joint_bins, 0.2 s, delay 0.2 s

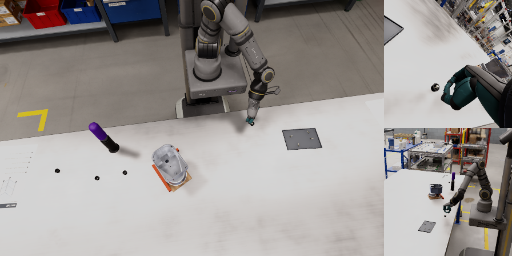R joints 12 15 55 135 -71 50 127, 371 150 28, 0 0 -100, 87 -50 0, 0, tips 14 35 90, 16 42 91, 5 37 54. Torso joints 432. Base. Camera 811 -130 870, -46 2 -89, 11 99 -4

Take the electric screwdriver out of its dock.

128 128 128 128 128 128 128 12 124 103 146 125 156 147 126 136 155 128 128 128 128
